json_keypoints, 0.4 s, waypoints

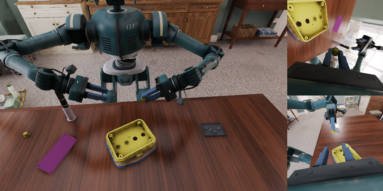R 431 -59 1044, 0 91 -41, 99 6 12, 43. L 424 111 1005, -1 -87 -49, -1 -49 87, 21. Base. Camera 897 65 1462, -73 6 -68, 8 100 0
{"right": {"points": [431.3, -168.5, 1093.1, 400.2, -60.9, 1039.8, 462.2, -57.4, 1047.3]}, "left": {"points": [424.7, 215.5, 1063.8, 423.9, 101.1, 1022.3, 424.2, 121.2, 986.9]}, "base": [0.0, 0.0, 0.000]}

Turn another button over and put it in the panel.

{"right": {"points": [430.1, -155.8, 1099.4, 399.3, -36.0, 1090.3, 461.8, -36.1, 1091.8]}, "left": {"points": [428.3, 166.6, 1093.1, 427.4, 45.5, 1098.6, 427.6, 48.8, 1064.2]}}
